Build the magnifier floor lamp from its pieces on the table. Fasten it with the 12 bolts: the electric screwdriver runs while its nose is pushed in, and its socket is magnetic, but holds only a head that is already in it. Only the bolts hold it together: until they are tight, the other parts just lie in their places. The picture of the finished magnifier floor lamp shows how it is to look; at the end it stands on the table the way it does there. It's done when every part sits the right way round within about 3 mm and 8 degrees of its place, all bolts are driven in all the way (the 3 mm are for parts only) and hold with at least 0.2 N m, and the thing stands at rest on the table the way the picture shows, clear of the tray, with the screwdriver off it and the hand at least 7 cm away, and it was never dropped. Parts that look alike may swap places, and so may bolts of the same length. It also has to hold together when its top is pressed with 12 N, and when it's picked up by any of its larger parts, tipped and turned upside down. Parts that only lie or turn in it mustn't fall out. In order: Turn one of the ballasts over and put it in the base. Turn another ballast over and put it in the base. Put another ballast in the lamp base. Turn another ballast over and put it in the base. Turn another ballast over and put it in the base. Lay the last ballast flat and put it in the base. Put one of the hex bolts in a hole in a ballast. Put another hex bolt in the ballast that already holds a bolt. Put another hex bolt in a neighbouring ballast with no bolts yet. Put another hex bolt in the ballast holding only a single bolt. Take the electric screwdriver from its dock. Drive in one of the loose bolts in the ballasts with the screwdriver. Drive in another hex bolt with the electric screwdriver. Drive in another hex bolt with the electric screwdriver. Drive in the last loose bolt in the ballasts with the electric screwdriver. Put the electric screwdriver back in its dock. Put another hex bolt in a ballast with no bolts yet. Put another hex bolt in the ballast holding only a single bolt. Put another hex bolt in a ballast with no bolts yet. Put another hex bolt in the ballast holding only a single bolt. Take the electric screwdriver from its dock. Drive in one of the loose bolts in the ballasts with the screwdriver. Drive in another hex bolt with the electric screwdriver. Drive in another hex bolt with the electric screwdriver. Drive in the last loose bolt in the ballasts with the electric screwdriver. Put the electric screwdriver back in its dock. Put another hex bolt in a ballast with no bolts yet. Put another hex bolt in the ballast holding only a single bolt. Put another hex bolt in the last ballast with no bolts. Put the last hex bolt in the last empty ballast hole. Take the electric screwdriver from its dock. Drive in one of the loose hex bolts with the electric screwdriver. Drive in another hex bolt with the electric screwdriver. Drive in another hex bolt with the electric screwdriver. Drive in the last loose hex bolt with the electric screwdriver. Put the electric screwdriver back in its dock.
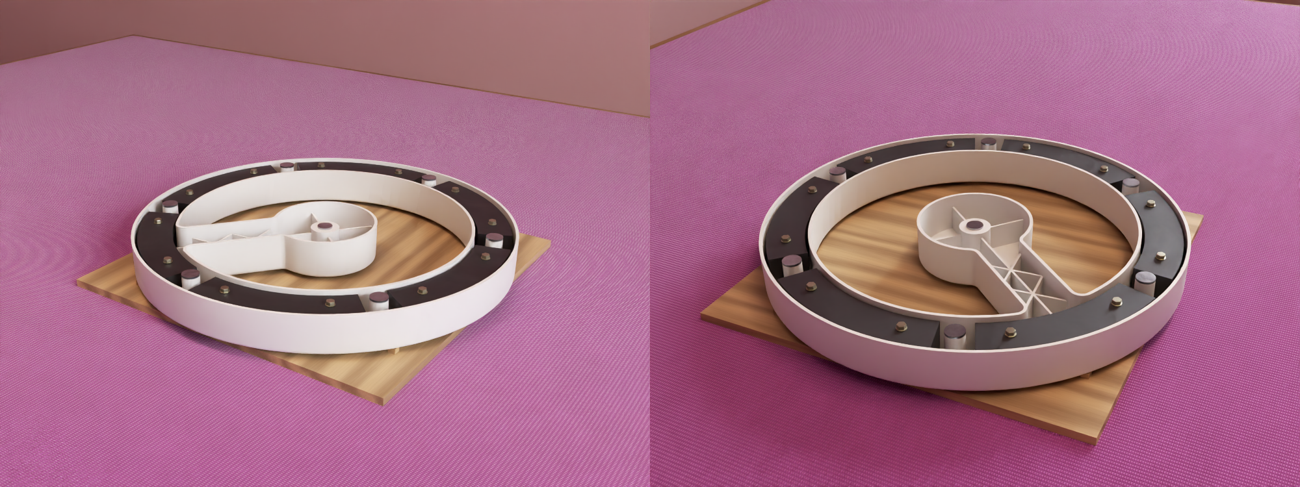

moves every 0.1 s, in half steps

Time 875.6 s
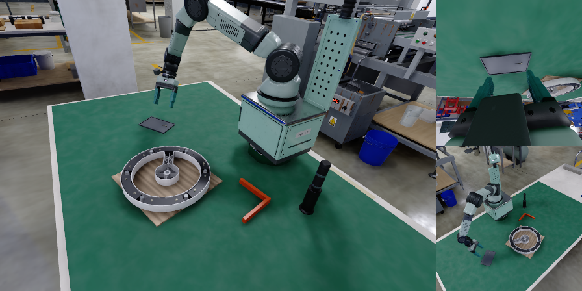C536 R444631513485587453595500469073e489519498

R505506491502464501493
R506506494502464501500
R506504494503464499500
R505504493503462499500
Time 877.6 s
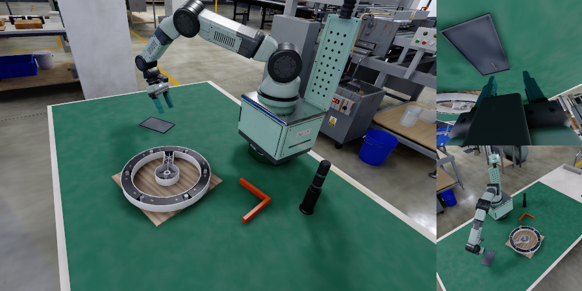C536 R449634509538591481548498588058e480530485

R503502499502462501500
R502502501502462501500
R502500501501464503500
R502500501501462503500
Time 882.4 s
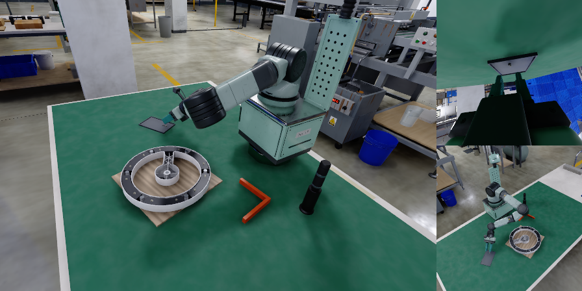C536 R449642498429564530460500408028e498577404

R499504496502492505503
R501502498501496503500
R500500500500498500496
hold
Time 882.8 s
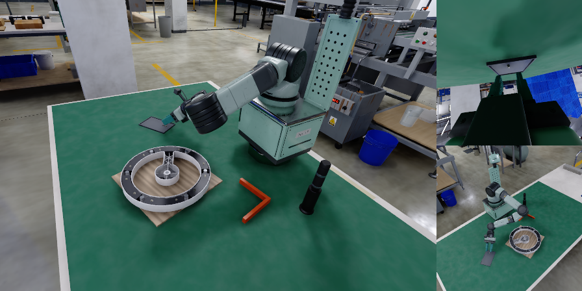C536 R449643498427562528464500407031e498580404

hold
hold
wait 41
R500500500500500500485
R498504499
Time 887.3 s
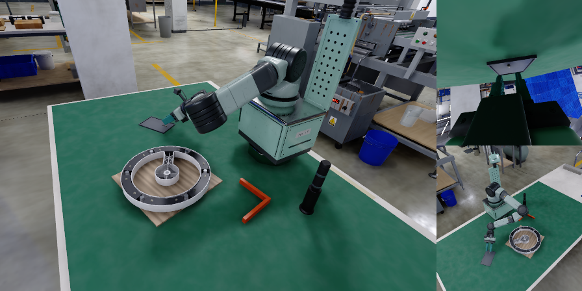C536 R449642498427562528464500407027e498580404

R497506501500502500500
R496510501
R494514500500502500500
R493516502500502500500
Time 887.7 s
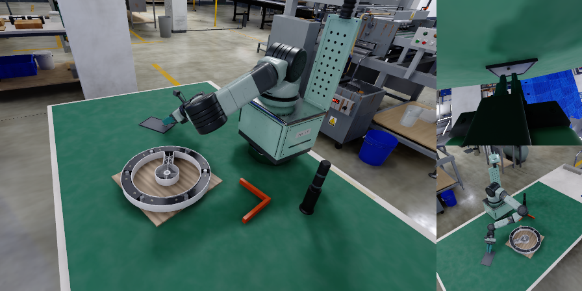C536 R448645498427562529463500407012e498580405

R494514500500502500500
R496512501
R498510499
R500508500
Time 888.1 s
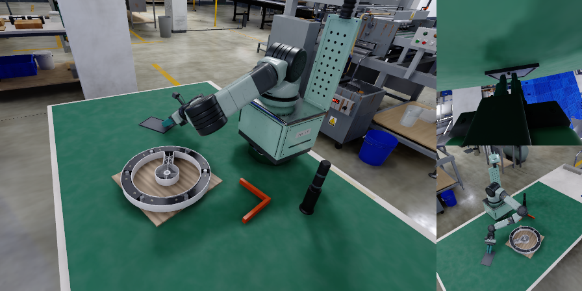C536 R447647498427562530462500407012e499582405

hold
R500502500
R500500500500500500488
hold
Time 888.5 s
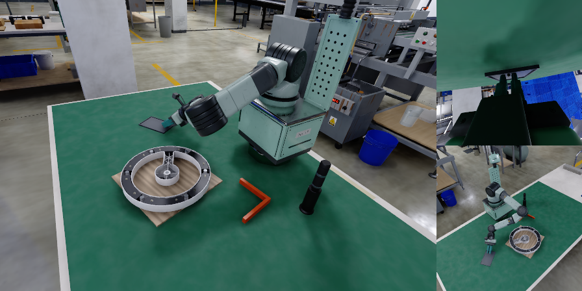C536 R447648498427562530462500407011e499582405

R500500500
hold
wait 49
R500496500
R501492498500502500500
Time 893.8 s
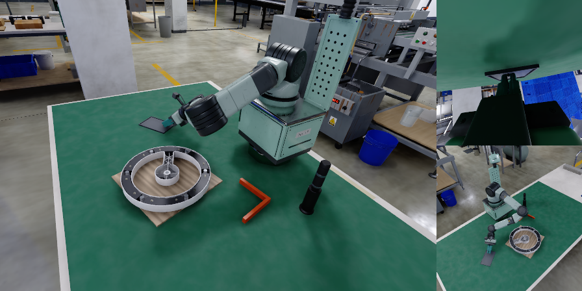C536 R447647498427562530462500407006e499582405

R503484492498504495500
R506480483497508490500
R510478472493512485500
R515480465490518480500
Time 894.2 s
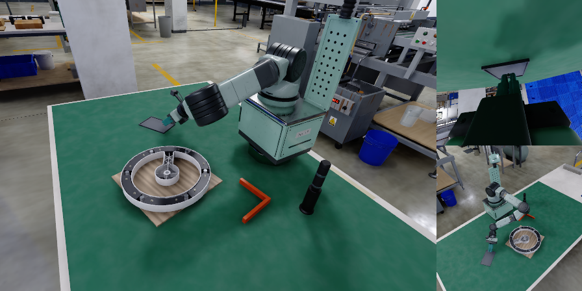C536 R449643494435569532456500410006e498572402

R519482458487522476500
R521486452486522474500
R523488449484524473500
R525490449484524475500
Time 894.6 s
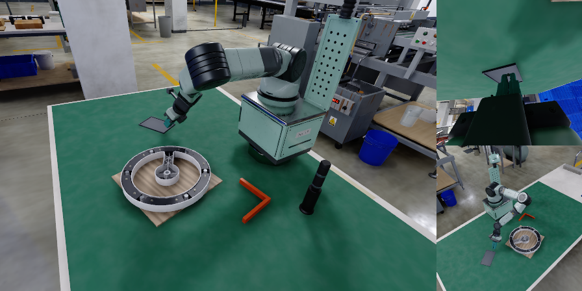C536 R453640484454582534441500419006e498546401

R526490452481524476500
R528488453479524475500
R528490453479524475500
R528492451478522477500
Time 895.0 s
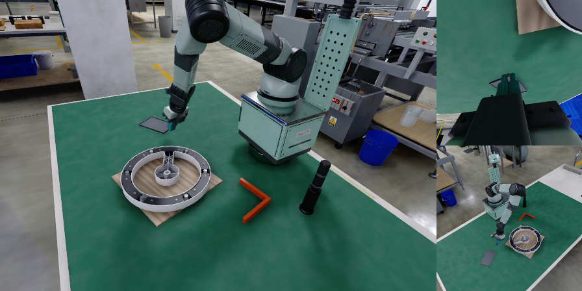C536 R459638473474593527428501430006e496518416

R527494454478522479500
R524492458479522482500
R522490457478520484500e487448678
R526492456476522483500
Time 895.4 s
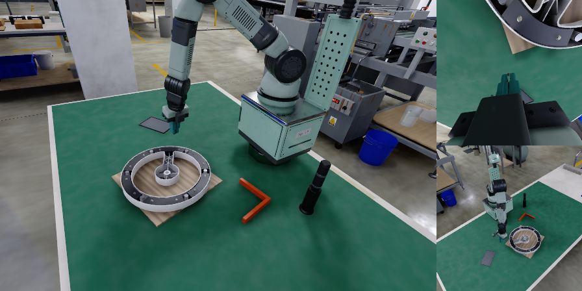C536 R465636464490598516418501442006e493501451

R533496455473524482500
R534496453470524483500
R534498453471524485500
R533498455471524485500
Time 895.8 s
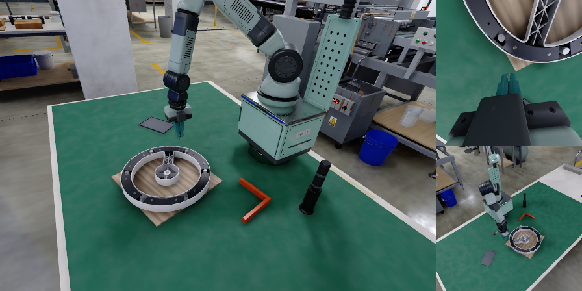C536 R471635455502600497410500457006e493500473

R533500455471524485500
R533500457469524487500
R532500458470522489500
R531500460469524491500
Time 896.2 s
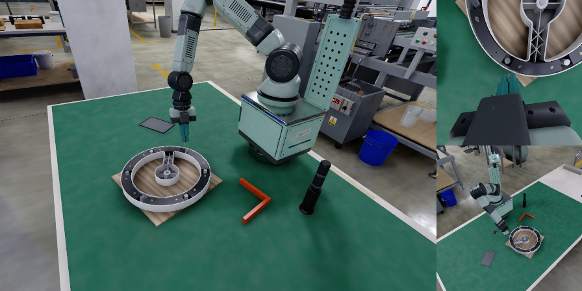C536 R478635446508596475404501473006e494505489

R533502463469524493500
R530502464470522494500
R529502466472520494500
R525502471474520497500
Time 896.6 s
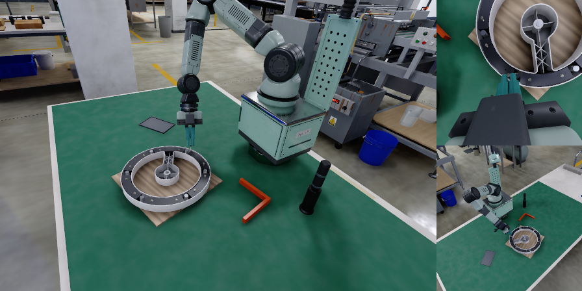C536 R484635438506588454401501488006e495513503

R518502479481514500500
R513502488488510498500
R506500494
R503500497496502499500
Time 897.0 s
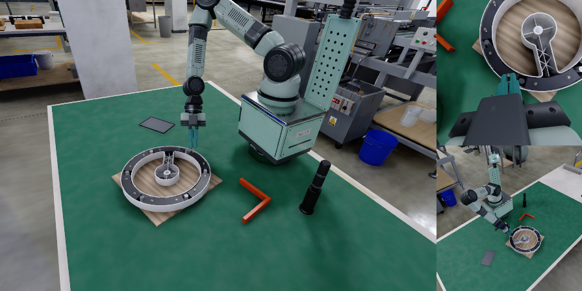C536 R487635436504584447400501495006e496518510

hold
hold
hold
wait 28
R500504500
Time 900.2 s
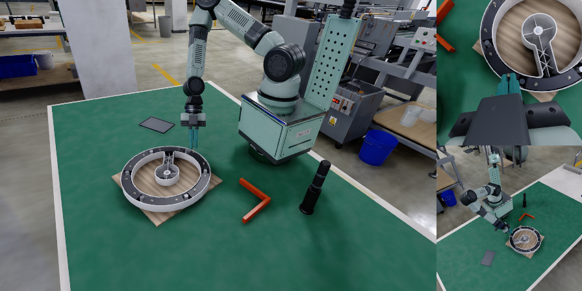C536 R487636436504584446400502495006e496518511

R499506502
R499508502
R499510502
R500508500
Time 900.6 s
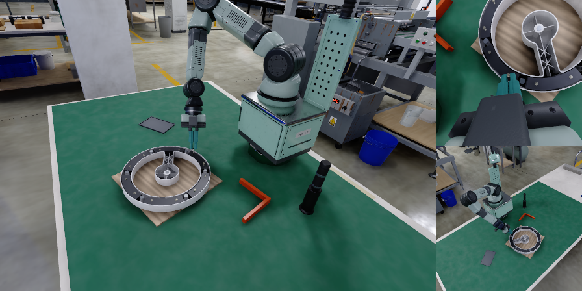C536 R487637436504584446400502495006e496520511

R500506500
R500506500
R500506500
R500506500
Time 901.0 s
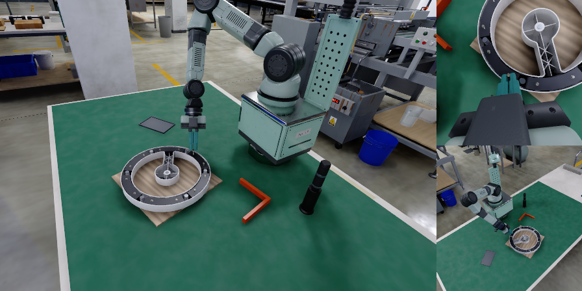C536 R487639436504584446400502495006e495521511

hold
R500504500
hold
hold
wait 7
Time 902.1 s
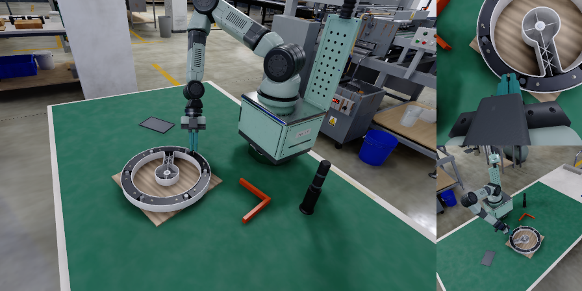C536 R487639436504584446400502495006e495521511

R500500500502500501515
R500500500502500501505
hold
hold
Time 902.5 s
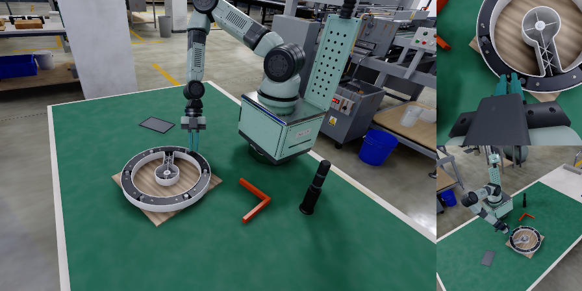C536 R487639436504585447400501495011e494521510

hold
hold
hold
hold
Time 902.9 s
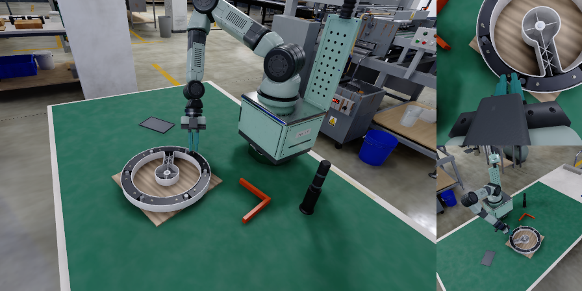C536 R487639436504584447400501495011e494521510

hold
hold
hold
hold
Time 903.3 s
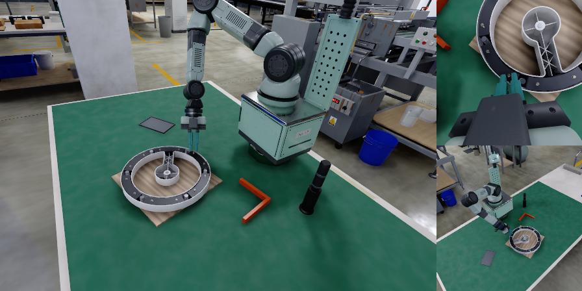C536 R487639436504584447400501495011e494521510

hold
hold
hold
hold
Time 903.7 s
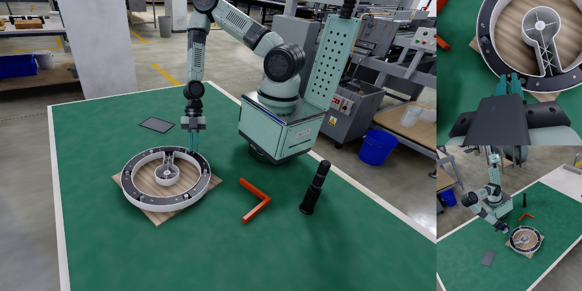C536 R487639436504584447400501495011e494521510

hold
hold
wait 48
R501496498
R503488492500500500505
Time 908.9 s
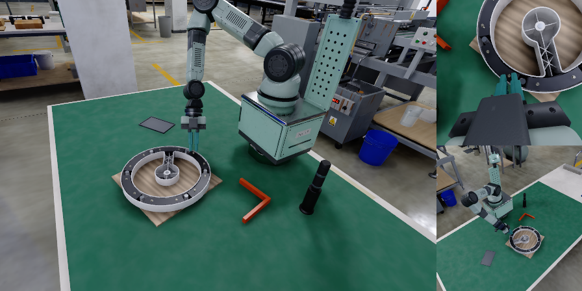C536 R487639436504584447400501495011e494520510

R505478481502502501500
R510470465504504499500
R519462447508506501500
R528458436510508502504
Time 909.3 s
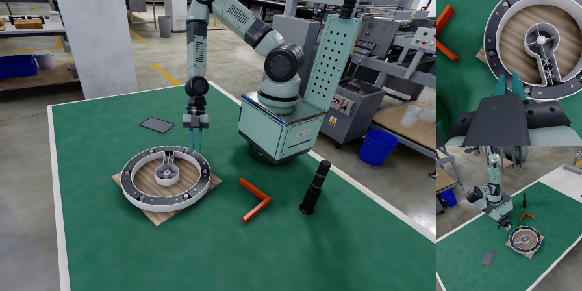C536 R490632427502587450400501498020e493511498

R534454423511508500500
R540456419511510500503
R548456420513510500500
R554458426513510500504
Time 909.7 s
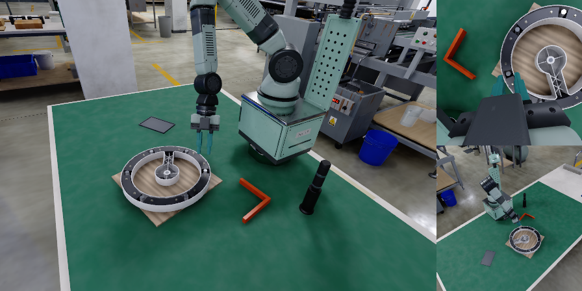C536 R499622410498591458400501506027e497495469

R557460429511508500500
R561462431511508498503
R566464435511510498500
R572464437513510498504
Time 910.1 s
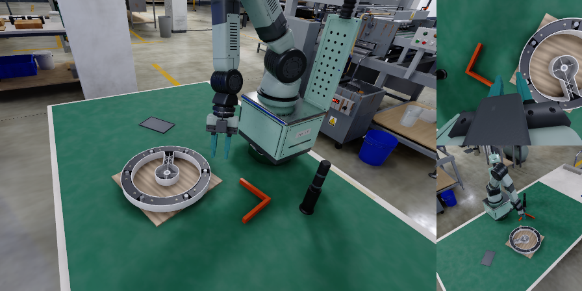C536 R513614396497594466401501513034e512483445

R574468442513510498500
R573470450511508500504
R571474457509508499500
R571476462510506497500
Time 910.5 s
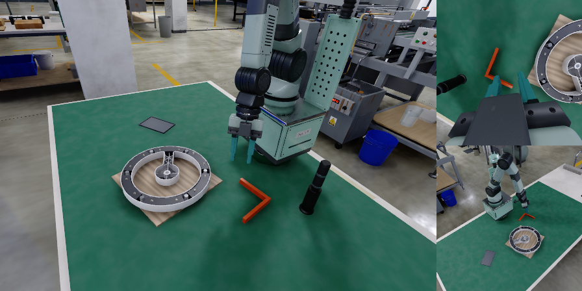C536 R527608386495597474402501520038e536476430

R571478468510506497503
R574480471510508497500
R580480472511508498504e588492485
R589480477511508498500
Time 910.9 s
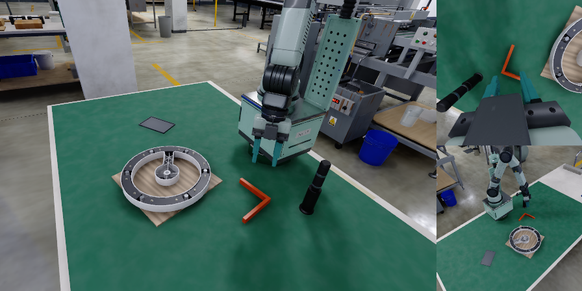C536 R544604380496598482403501526045e556473425

R588480481511508498500
R559488489
R523496496e506500500
R509500499502500501504
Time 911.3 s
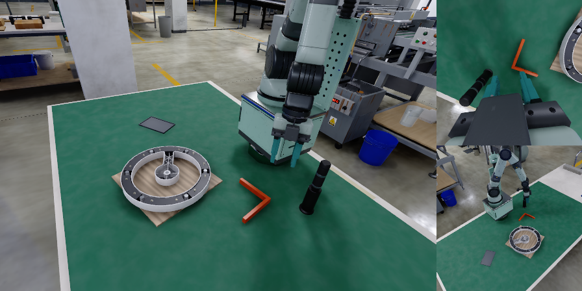C536 R554602378496599486404500529049e565473425

R537494497504504499500e512498502
R572486496510508497500
R561488496
R526496499503502499500e501500503
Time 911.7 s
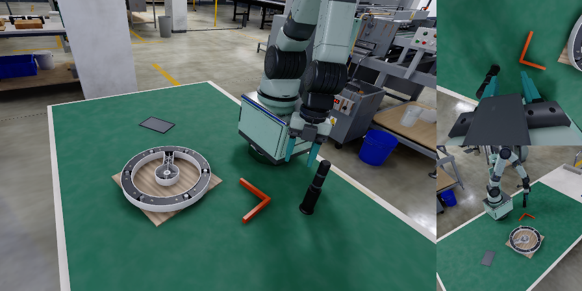C536 R565600377496600491405500532049e570473426

R506500500501500498504
R529494502503502497500
R571490504508506496500e518500504
R566490505507506498500
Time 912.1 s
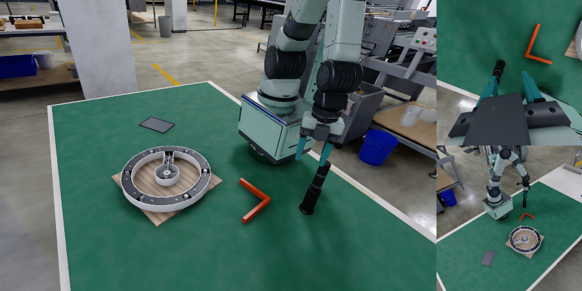C536 R574598377498600495406500535053e571472427

R531496503504504499500e496500499
hold
R512500502503502499505e489500496
R540496506505504498500
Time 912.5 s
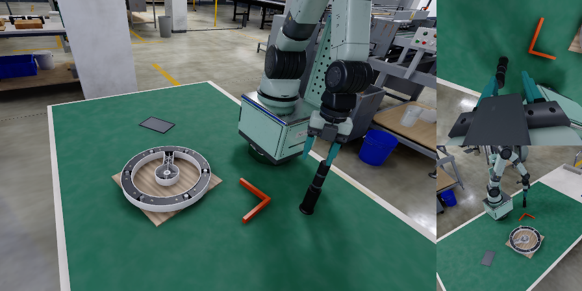C536 R578598378499600497407500537054e570472426

R555494507505504498503
R545496506505504498500
R526500505
hold
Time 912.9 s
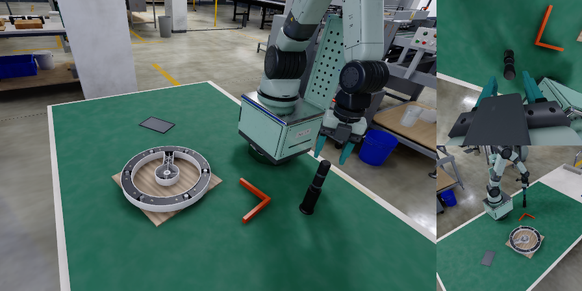C536 R586597379500600500408500539056e572473426

hold
hold
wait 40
R500502500
R500506500
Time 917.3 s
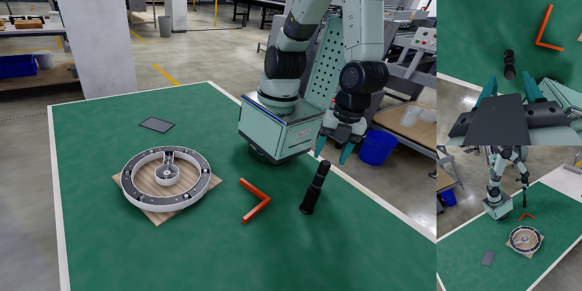C536 R586597379500600500408500539056e572473426

R500518500
R500532500
R499546502
R499556502
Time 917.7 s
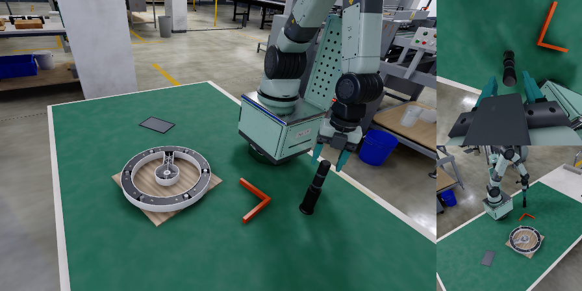C536 R586605379500600500408500539056e574476421

R500562500
R501562498
R500558500
R500546500
